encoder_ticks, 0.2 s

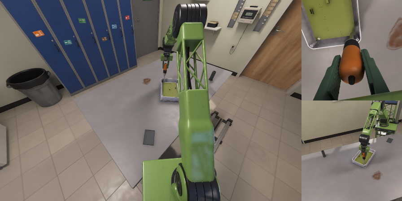R joints 2 45 77 0 57 0, 996 -30 207, 0 0 -100, 3 100 0, 36. Torso joints 583. Base. Head -4 46. Camera 20 189 745, 69 -5 -72, -7 -100 0
2069,2563,2925,2043,2701,2048,36,583,0,0,2048,2003,2571

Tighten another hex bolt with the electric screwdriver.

2069,2564,2927,2043,2698,2048,0,582,0,0,2048,2002,2571
